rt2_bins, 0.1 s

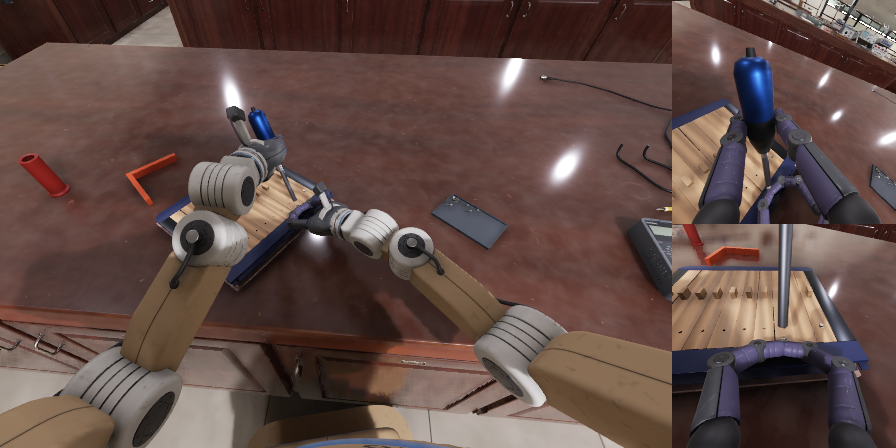R 582 11 33, 72 56 -41, 62 -79 0, 0, tips 0 -5 130, 0 4 130. L 624 28 193, 90 -29 -31, -16 -91 38, 26, tips 0 -8 150, 0 -50 156. Base. Head -8 50. Camera 104 -11 543, 63 -9 -77, -14 -99 0

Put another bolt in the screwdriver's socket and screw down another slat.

0 128 128 128 128 128 128 255 128 128 128 128 128 128 128 128 128 128 128 128 232 128 128 127 128 129 127 128 128 128 128 128
